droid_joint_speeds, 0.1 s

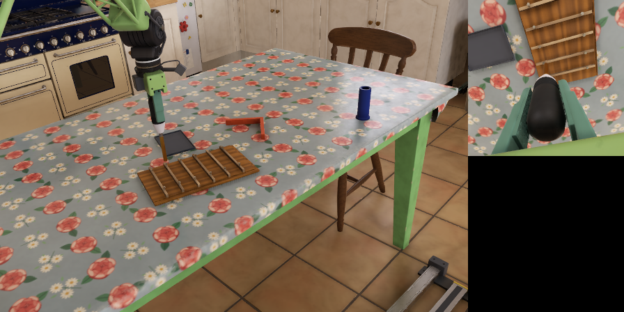R joints -2 45 85 0 49 51, 963 38 173, 0 0 -100, -75 -66 0, 36. Torso joints 609. Base. Camera 28 -458 633, 83 26 -50, 25 -96 -7

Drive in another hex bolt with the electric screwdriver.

[0.00, 0.03, 0.00, 0.00, -0.03, 0.00, 1.00, 0.000, 0.000, 0.000, 0.00]
